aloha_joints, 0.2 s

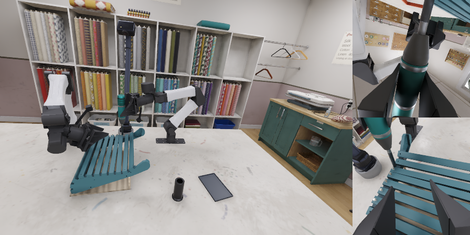R joints 17 17 103 83 33 60, 266 -67 171, -44 74 -50, 84 54 5, 62. L joints 80 -42 145 -5 113 6, 177 -2 230, 55 -83 -13, 83 55 -5, 37. Camera 990 135 556, -91 18 -37, 15 98 11
[1.393, -0.741, 2.531, -0.081, 1.971, 0.108, 0.50, 0.294, 0.289, 1.806, 1.443, 0.579, 1.048, 0.83]

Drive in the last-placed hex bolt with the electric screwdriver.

[1.392, -0.731, 2.531, -0.059, 1.971, 0.108, 0.37, 0.294, 0.289, 1.806, 1.444, 0.579, 1.048, 0.83]
